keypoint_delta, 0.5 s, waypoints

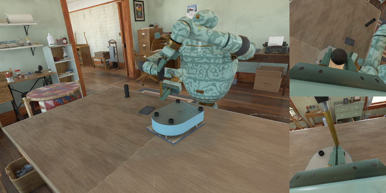R 71 353 858, -61 38 -70, -78 -9 62, 3. L 65 179 830, -46 83 31, 42 -10 90, 37. Base. Camera 535, -3 37 93, 100 8 0

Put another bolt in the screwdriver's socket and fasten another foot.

R500498500497499502504501497 L500485499497502490506499507
